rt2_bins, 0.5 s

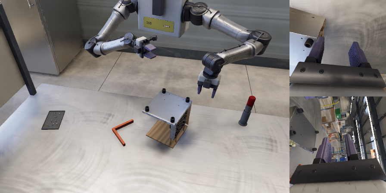R 430 118 379, 41 91 -1, 0 1 100, 33. L 453 431 247, 1 0 -100, 0 100 0, 58. Base. Camera 1382 562 960, -68 -35 -64, -45 89 -1

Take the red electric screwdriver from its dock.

0 128 128 128 128 128 128 166 98 143 129 128 128 128 97 128 128 128
